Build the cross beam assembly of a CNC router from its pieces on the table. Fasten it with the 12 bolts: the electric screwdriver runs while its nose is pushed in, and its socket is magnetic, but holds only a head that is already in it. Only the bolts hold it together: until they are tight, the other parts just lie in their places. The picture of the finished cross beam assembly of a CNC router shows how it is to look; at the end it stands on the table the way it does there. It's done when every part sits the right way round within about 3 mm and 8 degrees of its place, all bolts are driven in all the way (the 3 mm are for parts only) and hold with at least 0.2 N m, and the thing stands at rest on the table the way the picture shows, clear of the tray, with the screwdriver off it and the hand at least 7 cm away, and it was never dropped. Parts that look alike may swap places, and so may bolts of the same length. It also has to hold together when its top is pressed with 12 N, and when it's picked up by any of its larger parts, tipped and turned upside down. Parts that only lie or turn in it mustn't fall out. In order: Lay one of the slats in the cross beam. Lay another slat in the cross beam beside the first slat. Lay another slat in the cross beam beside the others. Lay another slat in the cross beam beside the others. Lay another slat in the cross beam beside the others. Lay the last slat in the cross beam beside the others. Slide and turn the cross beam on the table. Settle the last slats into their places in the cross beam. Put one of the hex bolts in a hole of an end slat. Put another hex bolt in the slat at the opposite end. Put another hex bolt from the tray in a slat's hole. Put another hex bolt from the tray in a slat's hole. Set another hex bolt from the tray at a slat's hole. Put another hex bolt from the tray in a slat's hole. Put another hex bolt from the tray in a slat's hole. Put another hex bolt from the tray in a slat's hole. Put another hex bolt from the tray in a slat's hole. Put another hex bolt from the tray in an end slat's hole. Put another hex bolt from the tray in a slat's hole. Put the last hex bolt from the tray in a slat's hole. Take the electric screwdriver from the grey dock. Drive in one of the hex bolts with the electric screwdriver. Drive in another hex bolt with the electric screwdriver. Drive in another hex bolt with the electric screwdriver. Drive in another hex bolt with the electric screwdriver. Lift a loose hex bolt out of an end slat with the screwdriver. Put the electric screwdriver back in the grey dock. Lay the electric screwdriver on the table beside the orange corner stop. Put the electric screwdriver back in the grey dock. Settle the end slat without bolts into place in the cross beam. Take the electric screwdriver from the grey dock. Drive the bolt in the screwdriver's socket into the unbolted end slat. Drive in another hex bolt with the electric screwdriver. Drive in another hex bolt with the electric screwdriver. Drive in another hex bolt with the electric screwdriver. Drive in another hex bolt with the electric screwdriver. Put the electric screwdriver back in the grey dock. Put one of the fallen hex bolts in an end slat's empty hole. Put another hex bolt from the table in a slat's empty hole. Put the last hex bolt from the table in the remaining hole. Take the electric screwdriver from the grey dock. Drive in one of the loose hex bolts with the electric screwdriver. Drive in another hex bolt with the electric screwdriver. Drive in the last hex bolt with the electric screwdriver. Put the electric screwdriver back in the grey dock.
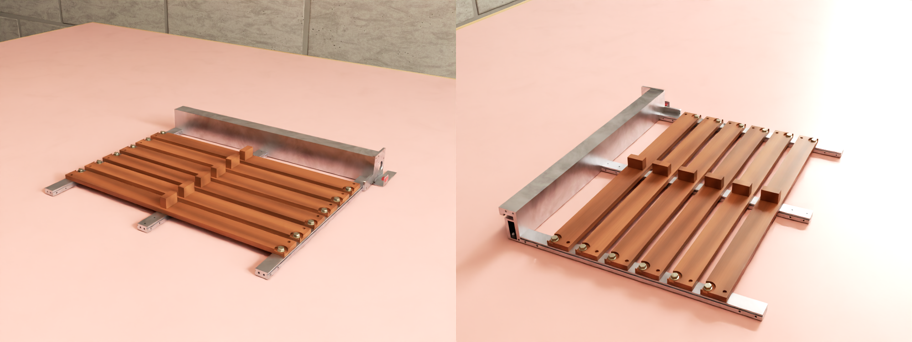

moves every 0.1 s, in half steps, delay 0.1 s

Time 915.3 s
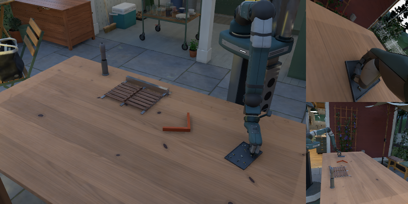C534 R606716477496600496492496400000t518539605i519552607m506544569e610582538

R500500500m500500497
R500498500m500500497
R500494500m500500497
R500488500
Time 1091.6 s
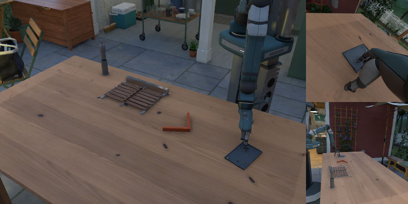C534 R605709494521598503458512410054t515499624i515594625m507544575e607570543

R506500503
R505500502
R505500502
R505500502500498500500
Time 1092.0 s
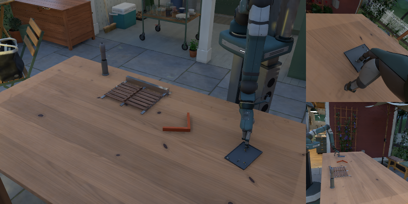C534 R606710494521598503459512410054t515499624i515594625m507544575e608570543

R507498501
R507498501
R507500501500498500500
R506500499
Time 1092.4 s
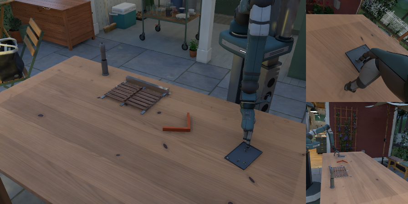C534 R608709495521598503459512409054t515499624i515594625m507544575e608570543

R505500497
R507500496500498500500
R507500496
R505500497
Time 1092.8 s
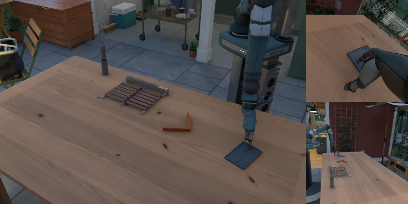C534 R609710494521598504461512409054t515499624i515594625m507544575e609570543

R505500497
R504500495500498500500
R504500495
R504500495
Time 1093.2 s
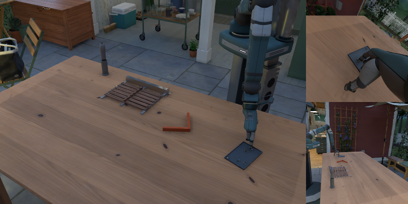C534 R610710493521598504462512408054t515499624i515594625m507544575e610570543

R503498496
R502494499
R499488503
R497484504
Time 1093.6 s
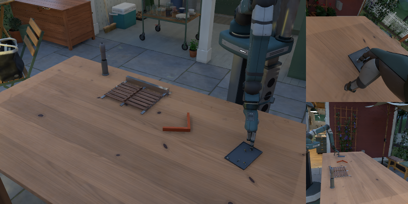C534 R611709493521598504462512408054t515499624i515594625m507544575e610570543

R490484494499498503500t501505499i500492495
R475492475495492507500t501511493i500486485
R461498457490488515500t500513484i501486483
R457500453487484518500t500511484i501490488
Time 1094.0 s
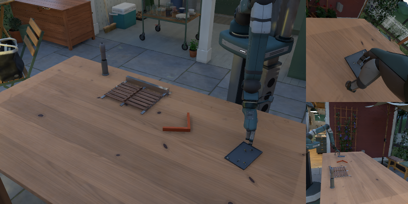C534 R607706489516599502465508407039t516508620i515581615m507544575e609569544

R458504457489486517500t501510489i502490496
R465510469494494510500t501511496i501488500
R476512481496498505500t501510498i501488500
R488506491t501510500i501495500
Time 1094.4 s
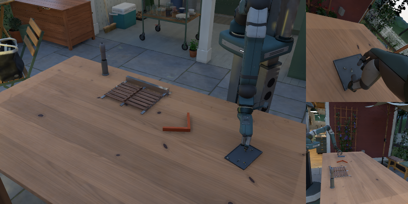C534 R598708481507600497472499404019t517522607i517568608m507544575e605573542

R495502498i501495500
hold
Rt499496499i500498499m500500499
Rt500499498i501496498m500500498
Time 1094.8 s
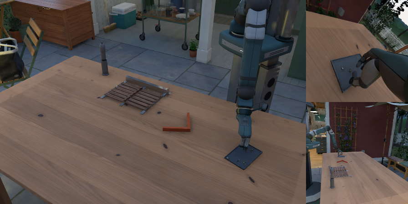C534 R597708480506600496472498404008t518530607i518561608m507544575e605574542

Rt500502498i501494498m500500497
Ri501495498m500500497
Rt500504499m500500497
Rt500502502i499505502m499500502
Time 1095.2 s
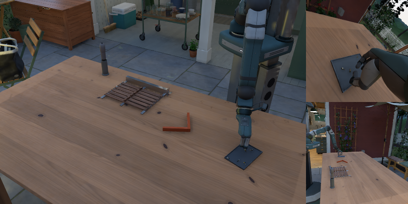C534 R597708480506600496472498404003t517531605i519556605m507544571e605574542

Rt500501502m499500502
Rm500500502
Rm500500502
hold
hold
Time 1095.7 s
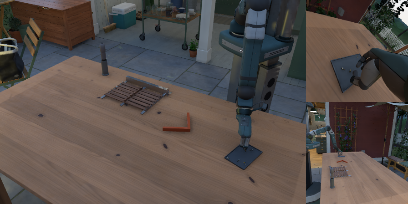C534 R597708480506600496472498404005t517532607i518561608m506544574e605574542

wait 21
R504502500t500501500i500499500
R517510498500496500500
R528520496498494501500
R532526496498494501500
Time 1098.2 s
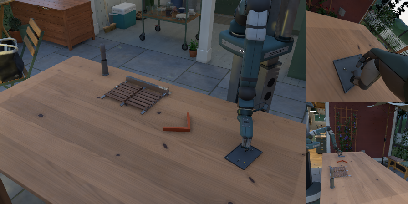C534 R600710480506600496474498404004t517533607i518561608m506544574e605575541

R527526499498496501500
R513522500
R504518500500500500500
R502510499
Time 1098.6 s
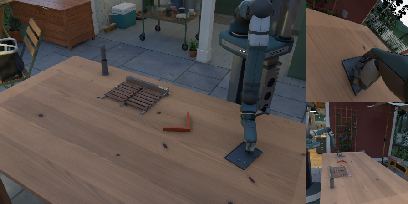C534 R604715479506600495477497403004t518533607i518561608m506544574e608580539

hold
Rt500501500i500498500
Rt500504500i500495500
hold
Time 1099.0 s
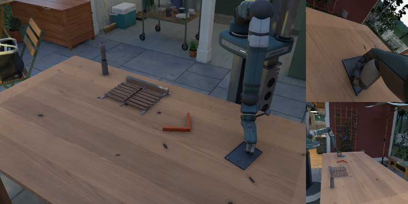C534 R604716479506600495477497403003t517534607i518560608m506544574e608581539

Ri501495500
Rt501502500i501495500
Ri501495500
Rt500502500
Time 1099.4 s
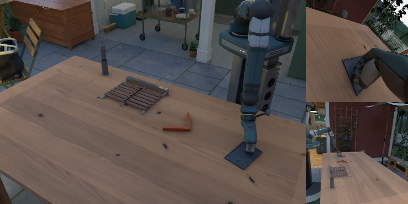C534 R604716479506600495477497403000t518538606i519553608m506544574e608581539

Rt500503500
Rt500500499i500499499
Rt500501499i500497498m500500499
Rt501503498i501495497m500500497
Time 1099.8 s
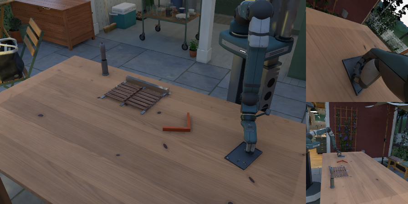C534 R604716479506600495477497403000t518538606i519552608m506544574e608581539

Rt501504498
Rt501505497i501494497m500500497
Rm500500497
Rm500500497
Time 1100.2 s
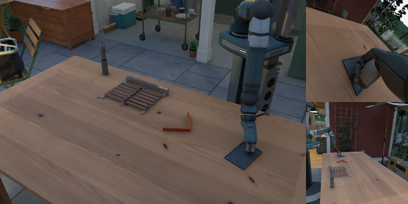C534 R604716479506600495477497403000t518538606i520551608m506544571e608581539

Rm500500497
Rm500500497
Rm500500497
Rm500500497
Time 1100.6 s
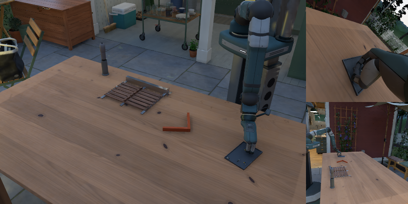C534 R604716479506600495477497403000t518538606i520551608m506544566e608581539

Rm500500497
Rm500501498
R500498500m500501498
R500496500
